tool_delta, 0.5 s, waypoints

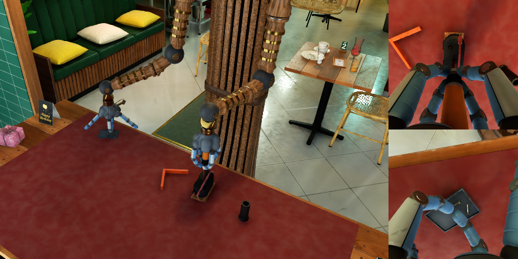R -443 1243 1701, 0 100 0, 9 0 -100, 5, tips 0 -13 163, 145 0 159, 0 12 163, -146 0 157. L 92 1080 1235, -1 100 -1, 91 1 41, 25, tips 0 24 177, 22 1 178, 1 -20 177, -22 -1 177. Base. Camera 1267, 2 58 81, 100 -4 0

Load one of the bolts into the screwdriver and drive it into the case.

R500500500500500500499t500500500i502500499m500500500r500500500 L501502511500500500485t500476486i466499476m499536475r534501476 B500500500
